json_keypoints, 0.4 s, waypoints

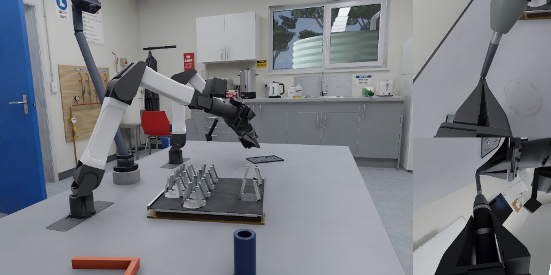R 410 193 186, 60 74 -31, -61 67 42, 33. L 441 292 97, 69 -43 -58, -72 -40 -57, 1. Camera 672 -941 344, -34 93 -16, 94 34 -3
{"right": {"points": [338.0, 104.1, 222.4, 426.1, 175.2, 174.5, 393.7, 210.6, 196.8]}, "left": {"points": [358.0, 343.5, 166.6, 433.7, 288.1, 91.1, 448.7, 296.5, 102.9]}}

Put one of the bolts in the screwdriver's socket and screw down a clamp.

{"right": {"points": [337.9, 105.1, 223.8, 423.9, 178.6, 178.3, 398.2, 207.5, 196.8]}, "left": {"points": [358.6, 343.3, 168.0, 436.1, 288.3, 94.0, 450.3, 296.5, 105.5]}}
